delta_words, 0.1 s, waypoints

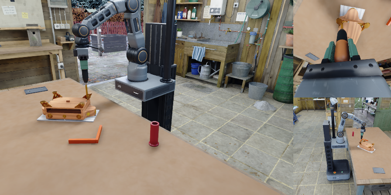R -339 266 1065, 0 100 0, 31 0 -95, 34. Base. Camera 549, 1 39 92, 100 -3 0

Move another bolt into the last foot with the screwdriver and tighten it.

R right 0 cw 1 close 14 B500500500
